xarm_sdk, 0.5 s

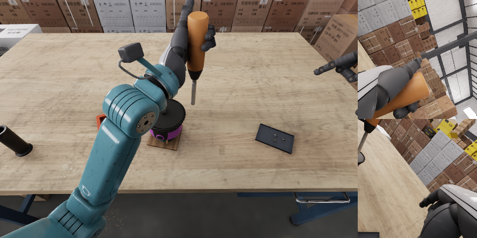R 478 -345 252, 19 9 -98, 89 41 21, 72, tips 15 -12 123, 15 106 124, 6 43 75. L 515 -83 364, 16 -92 35, -99 -14 8, 0, tips 65 -96 78, 21 -33 84, 5 -31 73. Base. Head 0 50. Camera 187 0 500, 64 0 -77, 0 -100 0
right.set_servo_cartesian([478.2, -345.2, 252.4, 168.1, -0.1, 114.8])
right.set_gripper_position(634)
right.move_thumb(14.7, -12.1, 122.9)
right.move_index(15.0, 105.6, 123.6)
right.move_middle(5.9, 43.4, 74.7)
left.set_servo_cartesian([514.8, -82.6, 364.4, 13.6, -69.1, 85.5])
left.set_gripper_position(0)
left.move_thumb(64.9, -96.3, 78.1)
left.move_index(20.6, -32.8, 84.4)
left.move_middle(4.6, -30.8, 73.4)
base.move(0.0, 0.0, 0.0)
head.move(0.1, 49.9)

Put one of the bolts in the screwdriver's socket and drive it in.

right.set_servo_cartesian([491.7, -354.3, 219.0, 170.2, 0.2, 116.7])
right.set_gripper_position(391)
right.move_thumb(14.8, 5.8, 120.6)
right.move_index(15.0, 85.0, 118.5)
right.move_middle(5.9, 43.4, 74.6)
left.set_servo_cartesian([525.6, -42.5, 370.3, 16.5, -69.6, 82.9])
left.move_thumb(64.8, -95.8, 79.5)
left.move_index(20.9, -32.4, 74.5)
left.move_middle(5.5, -33.1, 64.0)
